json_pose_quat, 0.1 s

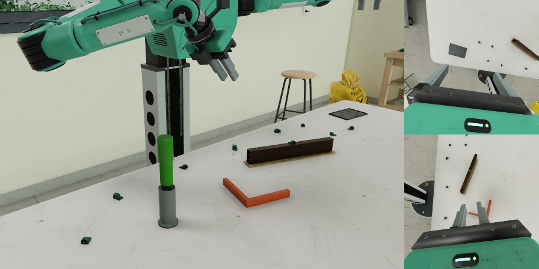R 534 -270 313, 6 61 -79, 98 10 15, 25. L 499 488 461, 0 0 -100, 0 -100 0, 110. Base. Camera 1161 -896 500, -70 61 -36, 65 76 0
{"right": {"position": [0.534, -0.270, 0.313], "rotation": [0.185, -0.617, -0.718, -0.265], "gripper": 0.025}, "left": {"position": [0.499, 0.488, 0.461], "rotation": [0.002, 1.000, -0.001, -0.002], "gripper": 0.110}, "base": [0.000, 0.000, 0.000]}

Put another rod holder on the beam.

{"right": {"position": [0.532, -0.328, 0.316], "rotation": [0.158, -0.591, -0.758, -0.227]}}
